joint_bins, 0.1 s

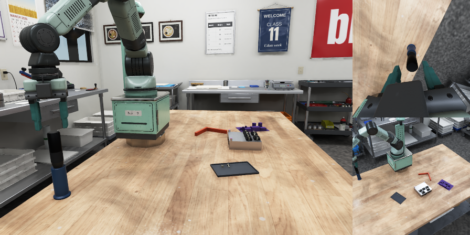R joints 81 40 -25 98 22 47 -57, -76 -530 222, 0 0 -100, -86 -51 0, 56. Camera 391 -1065 372, -21 95 -22, 98 21 -2

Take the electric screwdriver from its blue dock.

129 129 129 131 129 124 126 151
